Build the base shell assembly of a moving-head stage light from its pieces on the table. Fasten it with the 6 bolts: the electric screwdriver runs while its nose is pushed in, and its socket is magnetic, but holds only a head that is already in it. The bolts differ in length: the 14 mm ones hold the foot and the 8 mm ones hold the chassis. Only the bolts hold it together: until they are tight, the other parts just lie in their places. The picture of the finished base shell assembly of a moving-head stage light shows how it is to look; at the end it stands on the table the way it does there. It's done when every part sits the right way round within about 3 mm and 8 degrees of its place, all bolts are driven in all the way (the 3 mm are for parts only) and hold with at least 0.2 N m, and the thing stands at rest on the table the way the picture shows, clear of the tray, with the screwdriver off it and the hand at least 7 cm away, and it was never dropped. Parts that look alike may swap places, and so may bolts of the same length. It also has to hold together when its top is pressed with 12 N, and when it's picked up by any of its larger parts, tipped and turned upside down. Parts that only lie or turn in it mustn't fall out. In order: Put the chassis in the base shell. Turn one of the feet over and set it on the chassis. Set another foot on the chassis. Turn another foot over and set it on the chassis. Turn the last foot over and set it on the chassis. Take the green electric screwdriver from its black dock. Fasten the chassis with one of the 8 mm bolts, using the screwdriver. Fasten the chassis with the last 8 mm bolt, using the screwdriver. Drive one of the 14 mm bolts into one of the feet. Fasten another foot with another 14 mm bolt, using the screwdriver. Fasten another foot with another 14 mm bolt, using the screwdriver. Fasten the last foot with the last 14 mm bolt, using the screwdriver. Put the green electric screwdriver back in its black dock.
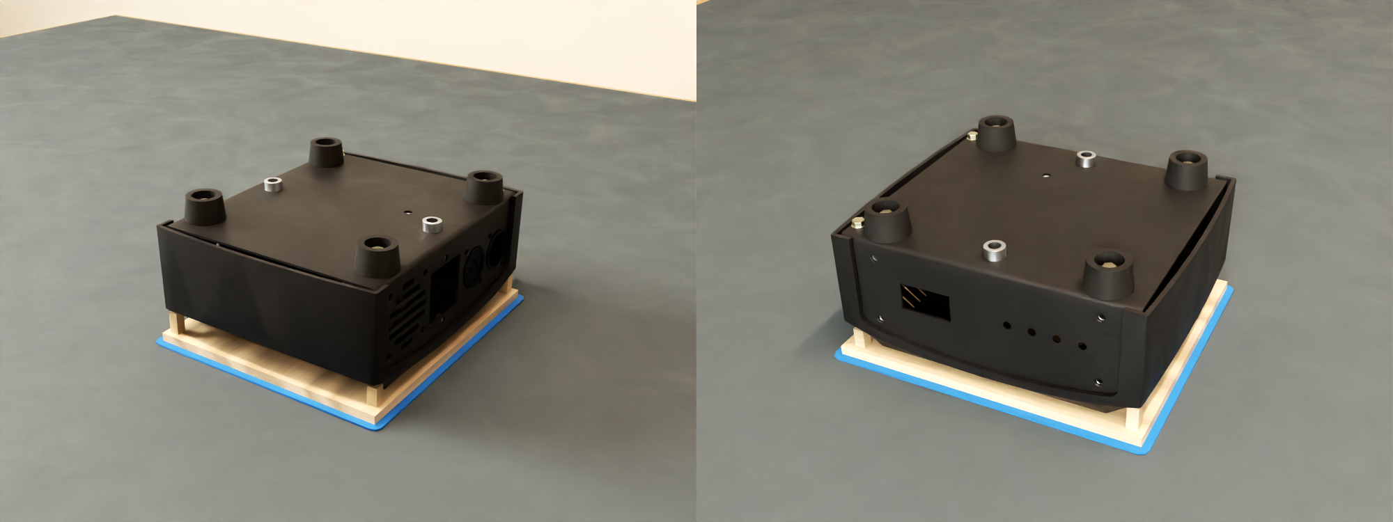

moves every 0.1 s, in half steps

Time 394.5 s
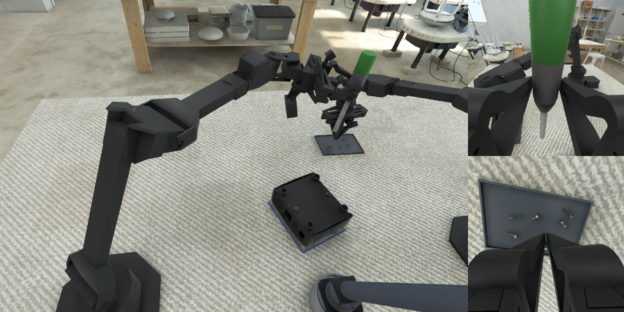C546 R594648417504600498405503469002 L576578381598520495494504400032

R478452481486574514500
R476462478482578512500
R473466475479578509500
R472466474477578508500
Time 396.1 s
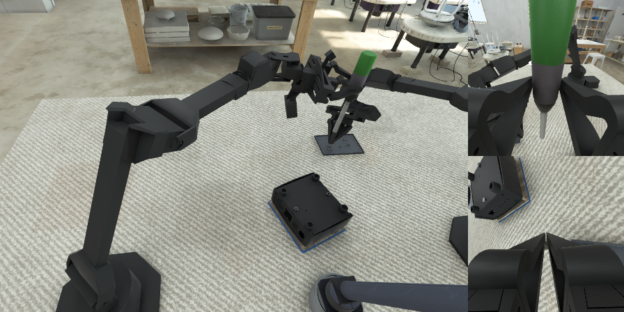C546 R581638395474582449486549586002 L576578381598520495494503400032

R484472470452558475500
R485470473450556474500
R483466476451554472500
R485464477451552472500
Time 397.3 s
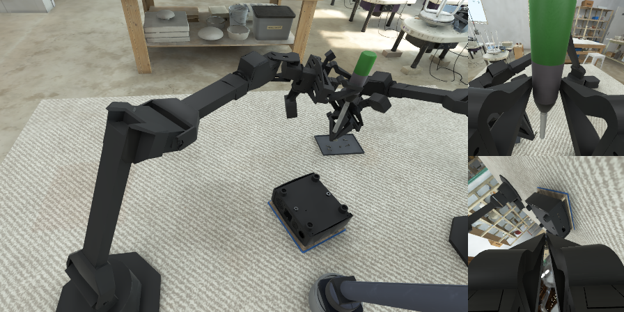C546 R575626384457543421575566496002 L576578381598521495494503400032

R495470490439528459500
R495472492439526459500
R495472496439522457500
R496472499439520457500
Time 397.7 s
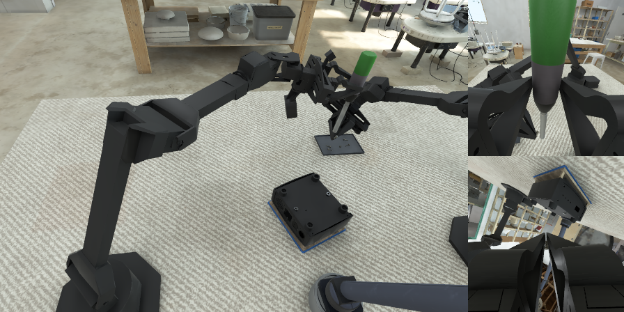C546 R574623382454527415586537464002 L576578381598521495494503400032

R496472499441516460500
R494472493449512465500
R492468488461510474500
R489458485476506484500
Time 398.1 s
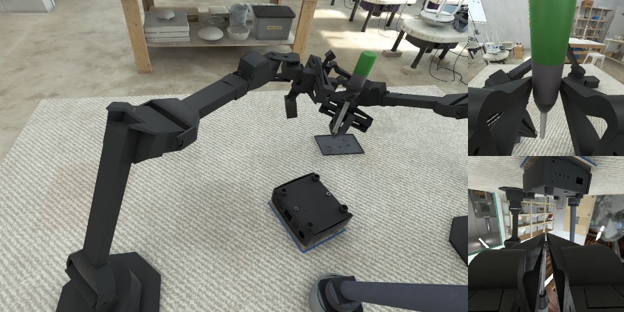C546 R574620381451512414587503451002 L576578381598521495494503400032

R486452482489504496500
R486452482
R489454483
hold
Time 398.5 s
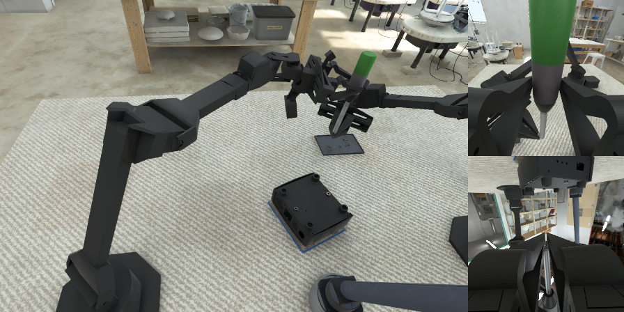C546 R572619379450508414586495450002 L576578381598521495494503400032

hold
hold
hold
hold
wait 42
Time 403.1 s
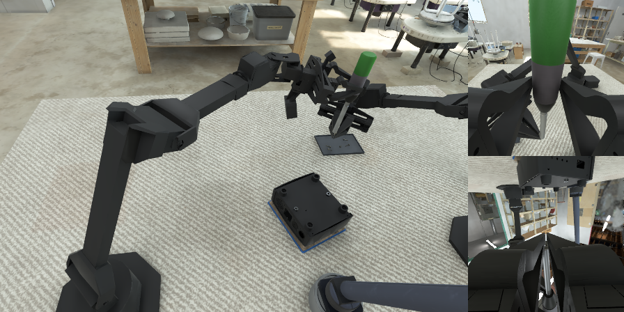C546 R572618379450508414586495450002 L576578381598521495494503400032

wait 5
R498470499
R499480504502500505500
R498488506500500504500
R495484502
R492478499502500505500
R491470495
R493464491504500506500
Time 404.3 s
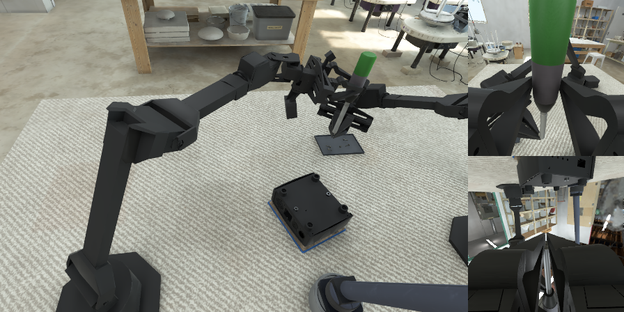C546 R571618379450507414586495450002 L576578381598521495494503400032

R493460491
R494456493
R494456493506502507500
R494454493
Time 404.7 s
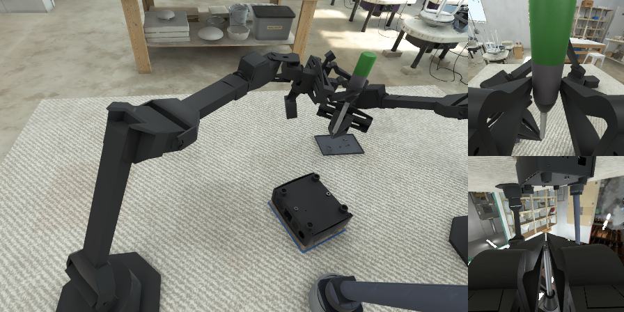C546 R571618378450507414586494450002 L576578381598521495494503400032

R495454492507500509500
R493454491
hold
R496456494
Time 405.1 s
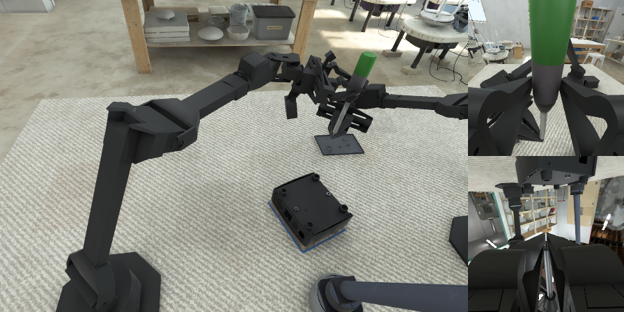C546 R570617377450507414586495450002 L576578381598521495494503400032

hold
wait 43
R497460497508500507500
R498458499515500506500
R497454503522502504500
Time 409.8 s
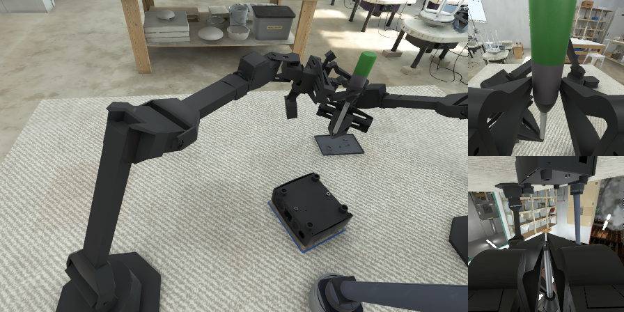C546 R570617377450507414586495450002 L576578380598521495494502400032

R498452506528502500500
R498452506531502497500
R498452506534502496500
R497452507534500496500
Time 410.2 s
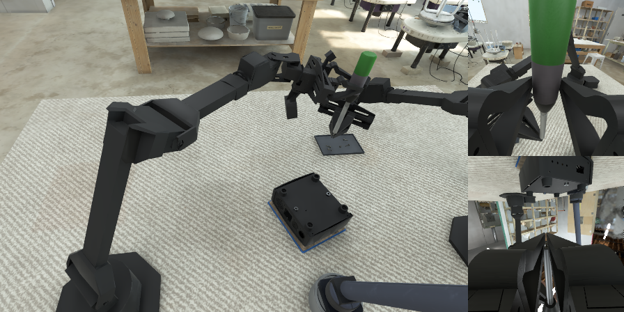C546 R571617378450518415586495449002 L576578380598521495494502400032

R496452505531500497500
R496452505529500498500
R496448500 L498470493
R494444500517500507500 L500474494
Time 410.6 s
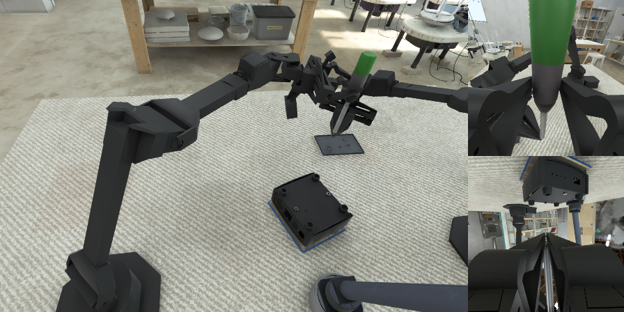C546 R571617379452532418586496448002 L576578381598521495494503400032

R493434497512500513500 L500488496503502499500
R491420495511500517500 L501508498501502503500
R491416495508500518500 L501514498
R491420495 L501508498
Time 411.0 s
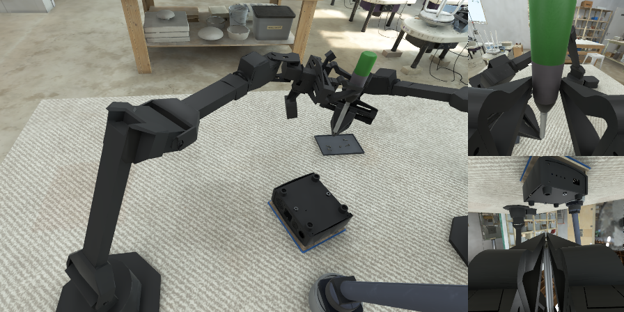C546 R571616379453534419586496449002 L576578380598520494493503400032

R493440497506500513500 L499494497502500501500
R493466497503500508500 L500478496503500497500
R494482498502500505500 L498472495502500494500
R494490498501500503500 L498468495
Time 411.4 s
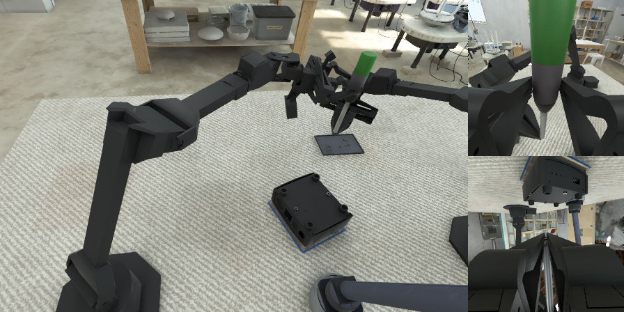C546 R571616379453533418586496449002 L576578380598520494494503400032

R494494498 L498470493504500495500
L498470493
hold
hold
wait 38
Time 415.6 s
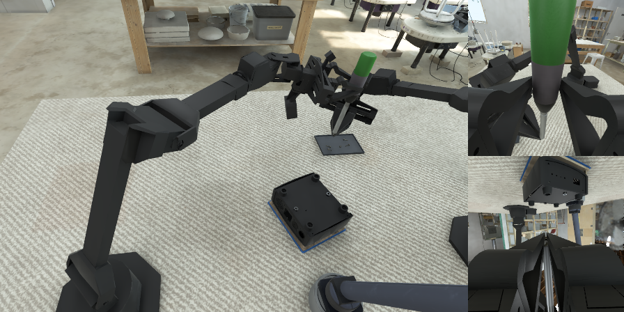C546 R571616379453533418586496449002 L576578380598521494494503400032

hold
R496490499501500503515
R496492499501500503512
R498494499
hold
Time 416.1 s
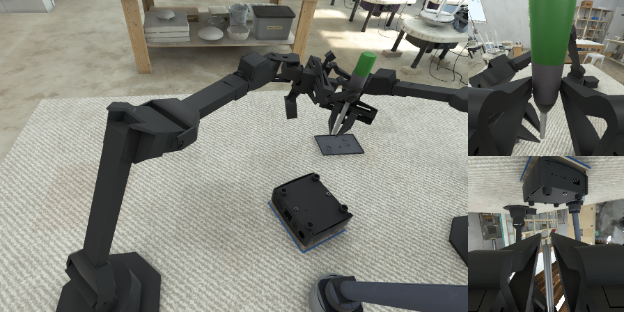C546 R571616379453533418586496449014 L576578380598521494494503400032

hold
R500492504
R505490510501500503506
R511490521
R517490533503500503506
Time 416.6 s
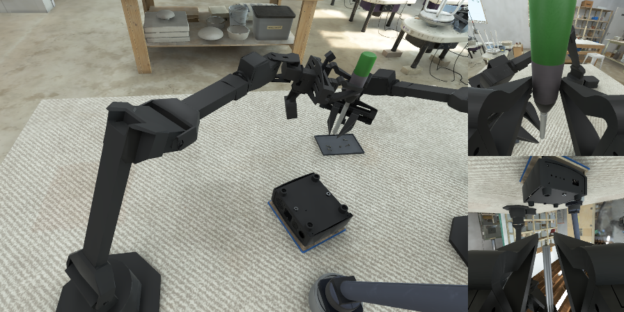C546 R572617380453533418586496449022 L576578380598521494494503400032

R518492537
R517492533
R510490523
hold
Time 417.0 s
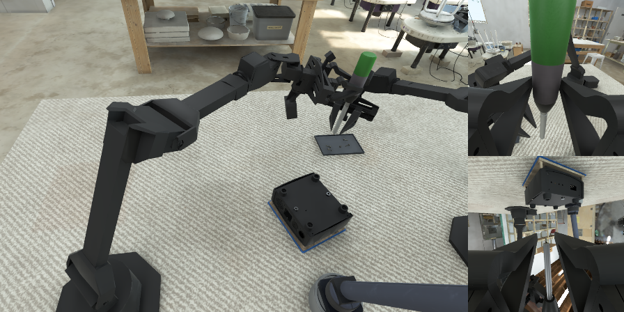C546 R574617384453533418586496448022 L576578380598521494494503400032

hold
hold
hold
hold
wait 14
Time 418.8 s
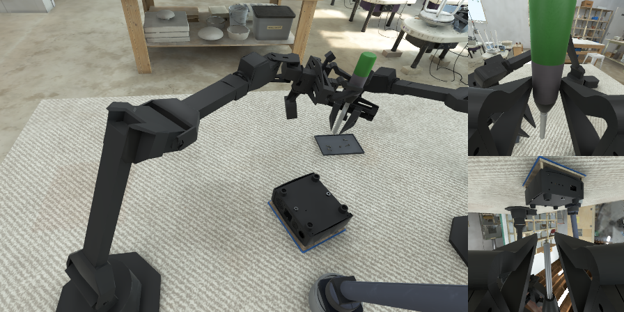C546 R574617384453533418586496449022 L576578380598521494494503400032

hold
hold
hold
hold
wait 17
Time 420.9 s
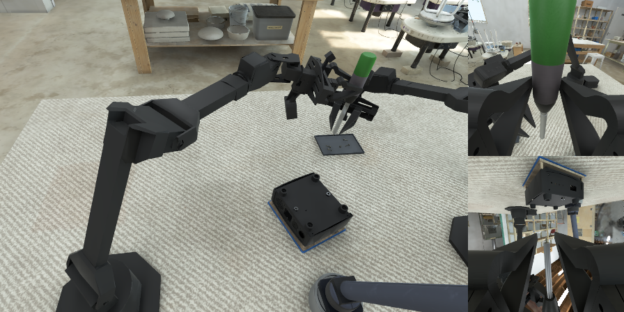C546 R574617384453533418586496449022 L576579380598521494494503400032

hold
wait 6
R504484506507502498500 L496454483505504491500
R511482511515504495500 L493444469508506490500
R521490523527510487500 L492446448506516490500
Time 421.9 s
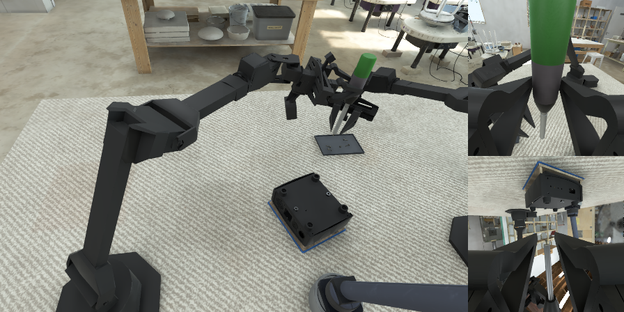C546 R575619385454537419585494448022 L576579380598521493492503400032

R533500536538514478500 L495452425505524491500
R544510552551518468500 L495454402506532490500
R554524560559522459500 L499462388506538490500
R557532563565522454500 L502482385501544492500
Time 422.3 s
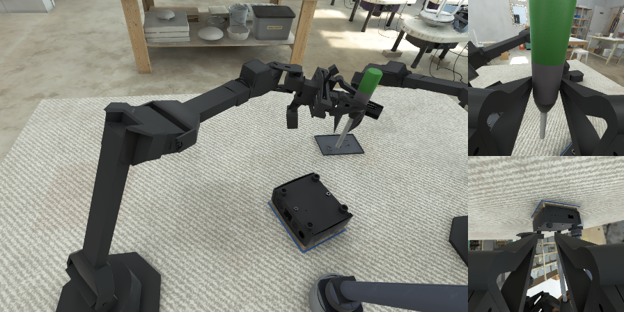C546 R582626392457564436578491439022 L577582367595521477475504403032

R555534562568522453500 L505504388498544495500
R553534563568520453500 L504512390498544495500
R550532565568520451500 L506518391498544495500
R546530563568518451500 L506518391497544497500
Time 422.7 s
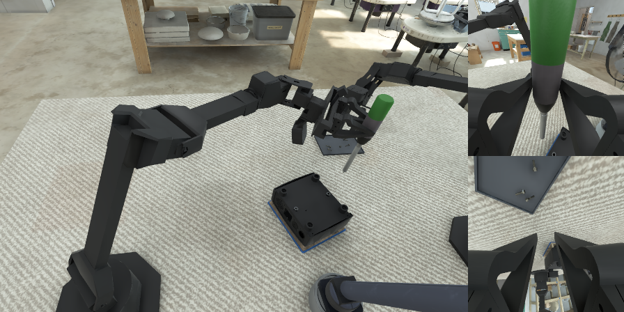C546 R591636402475591466567491427022 L577587350586520454453503412032

R544528562568518453500 L504510390498544495500
R540532556562516457500 L504510396500540496500
R536538551554512461500 L501512408500536496500
R528530539542508469500 L502514430500528496500
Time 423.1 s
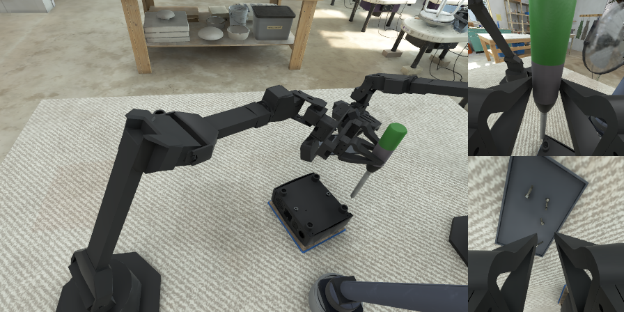C546 R598646410499600497558498419022 L578592335574520436435503424032

R516516530532504478500 L501514453498518495500
R508508518 L501510477
L499504491
hold
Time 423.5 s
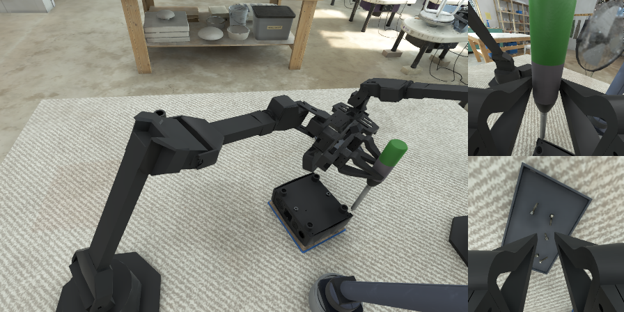C546 R600648413506600507557502418022 L578597331571520432430502428032

R499496504504500500500
L501482498
R497494501 L501480498500500496500
hold
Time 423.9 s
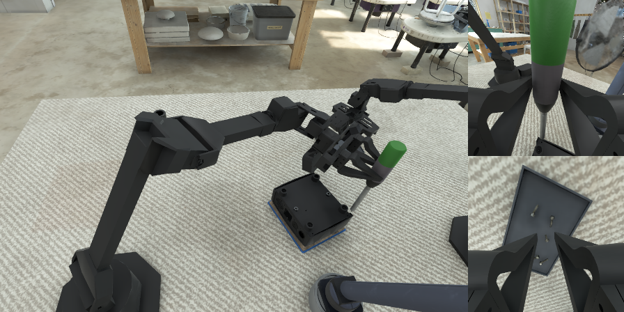C546 R601648413507599508557502418022 L578597331571519432430502428032

hold
hold
hold
hold
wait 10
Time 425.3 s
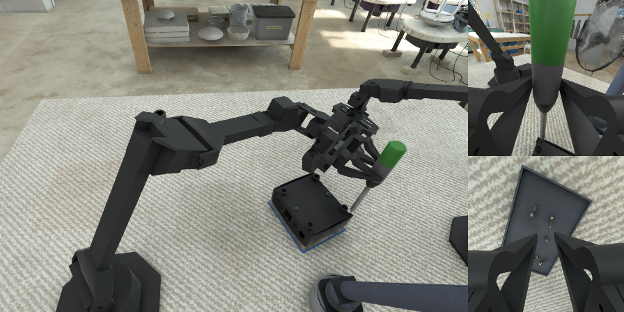C546 R601648413507599508557502418022 L578597331571520432430502428032

hold
L500484500
L499490502
L499496502
L497498501
L497500501
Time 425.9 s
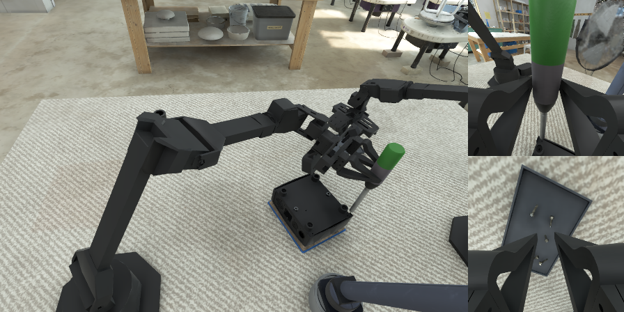C546 R601648413507599508557502418022 L578599331570520432430502429032

L497500503498500495500
L497500503
L499498504
L499496504
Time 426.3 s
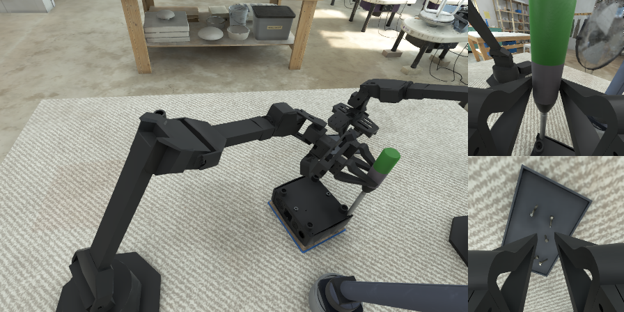C546 R601648413507599508557502418022 L578602331570520431430502429032

L499494502499498497500
hold
L499488502
hold
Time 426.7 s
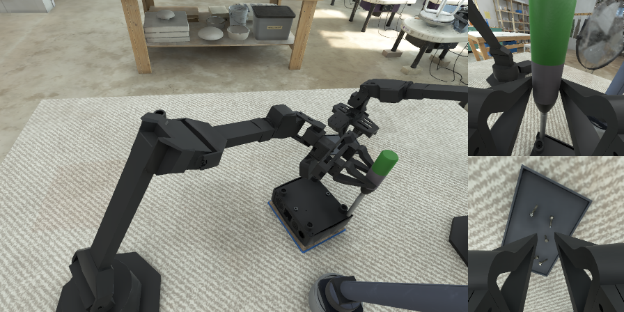C546 R601648413507599508557502418022 L578604331570519432430502429032

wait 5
L499492502
L499498502
L499506502500500500500
L497514501501500503500
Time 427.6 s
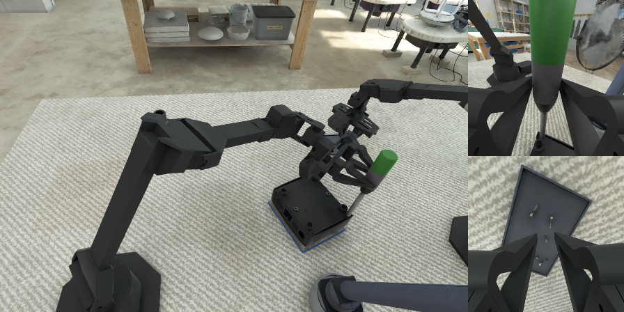C546 R601648413507599508557502418022 L578604331571519432430502428032

L498522499500500504500
L497528501
L496532500502500507500
L496534500
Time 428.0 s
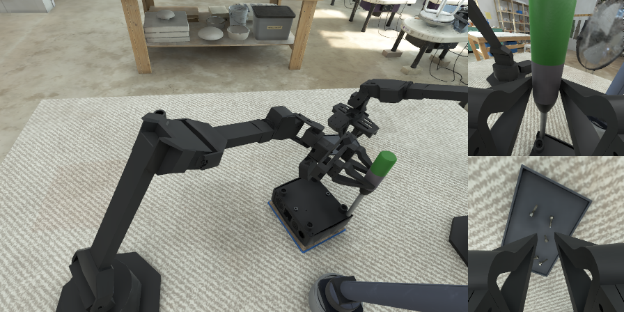C546 R601648413507599507557502418022 L578605331571519432430502428032

hold
hold
L496534499
hold
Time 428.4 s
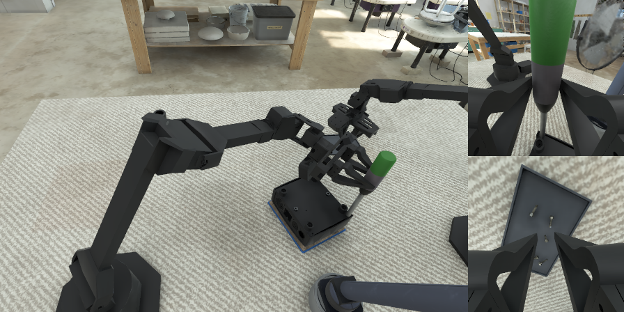C546 R601648413507599507557502418022 L578605331571518432430502428032

L496534499
hold
hold
L496534499
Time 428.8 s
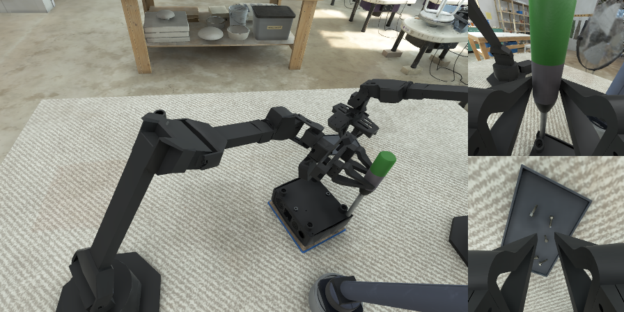C546 R601648413507599507557502418022 L578605331571518432430502428032

hold
hold
L496534500
hold
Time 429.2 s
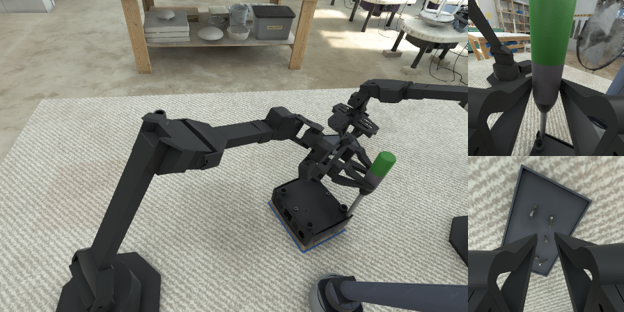C546 R601648413507599507557502418022 L578605331571518432430502428032

L496534500
hold
hold
L496534500
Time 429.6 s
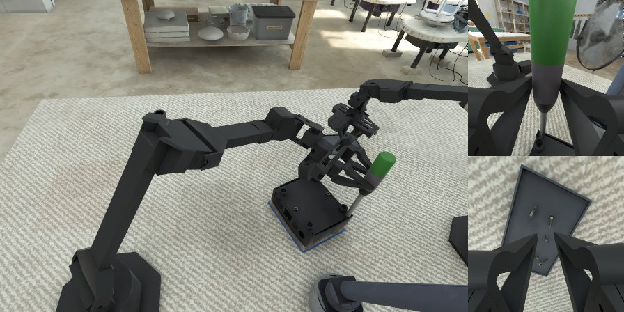C546 R601648413507599507557502418022 L578605331571518432430502428032

hold
hold
L496534500
hold
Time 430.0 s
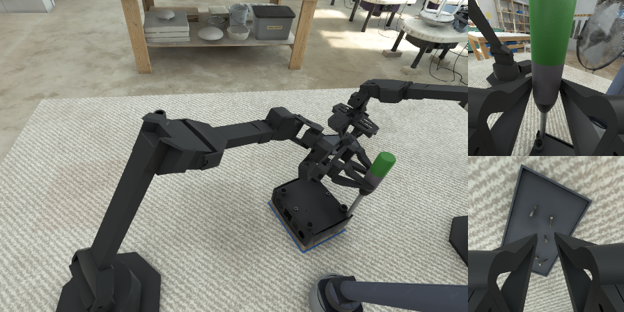C546 R601648413507599507557502418022 L578605331571518432430502428032

hold
L496534500
hold
hold
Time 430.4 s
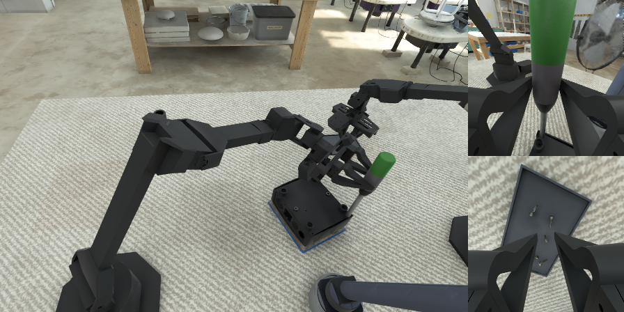C546 R601648413507599507557502418022 L578605331571518432430502428032

L496534500
hold
hold
L496534500
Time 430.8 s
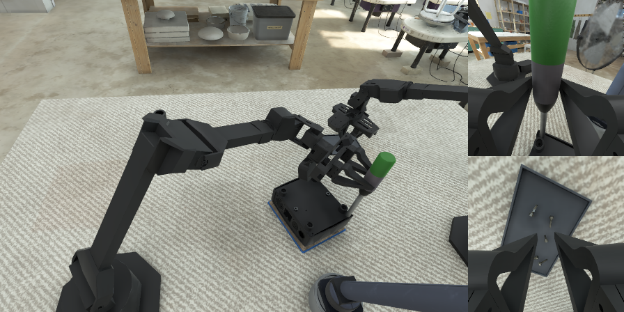C546 R601648413507599507557502418022 L578605331571518432430502428032

hold
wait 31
R495490502501500503497
R495496502502498501500 L496526500
R496502500502494501493 L495514502502500505500
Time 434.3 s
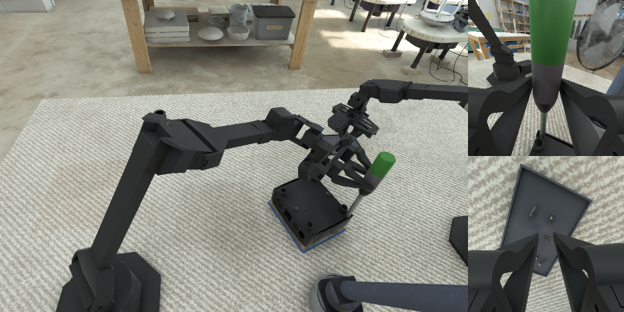C546 R601649413507599507557502418019 L578605331571518432431502428032

R496508500501492503500 L496492500504500500500
R494512500501490503500 L496472500506500496500
R494514500499492502500 L496460500507500494500
R496512500499494502497 L496454500507500492500
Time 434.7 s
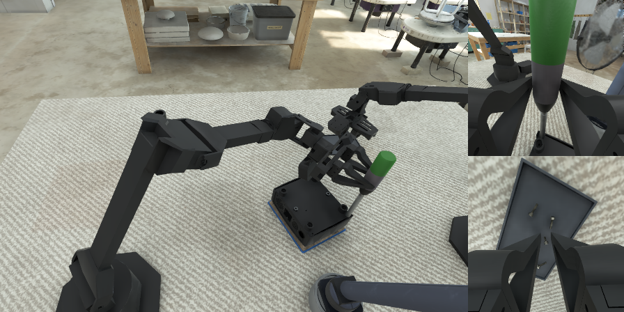C546 R600651413507600507561502421013 L578605331571518432431502428032

R496510500 L496446500
R497506501502498501500 L496436500506500490500
R497504501 L497420503
R497502501 L497404507504496489500
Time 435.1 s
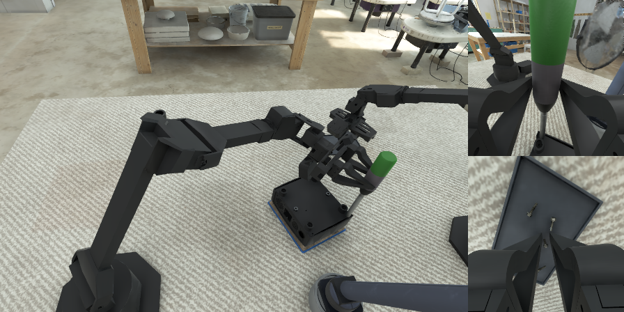C546 R600653413507600507562501421010 L578604331571519432430503428032

L499384523504488489500
R497500501502500501491 L501372541505480487500
L503372563508470484500
L503376585508462486500
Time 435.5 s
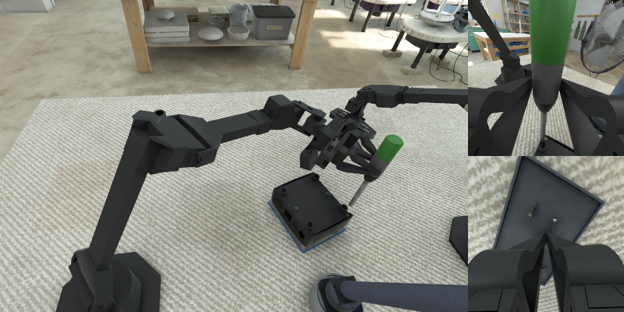C546 R600653413506600507562502421002 L579596336576519437436501423032

L501376601508454486500
L496374610508452486500
L491374612510450485500
L485372610510452485500
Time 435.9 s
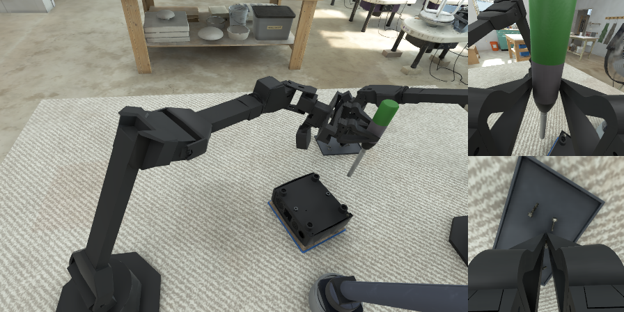C546 R600653413506600507562502421002 L580589351587519455454502411032

L480374606511452487500
L474376599511456487500
L472380588511460487500
L471384575511466487500
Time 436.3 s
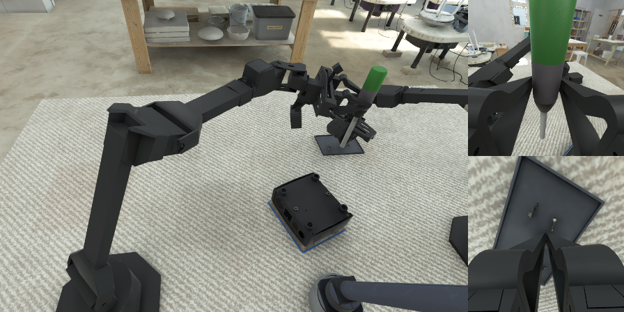C546 R600653413506600507562502421002 L578579371596520482481503402032

L475392554511474487500
L479402533511482487500
L482410512
L487418499511494487500
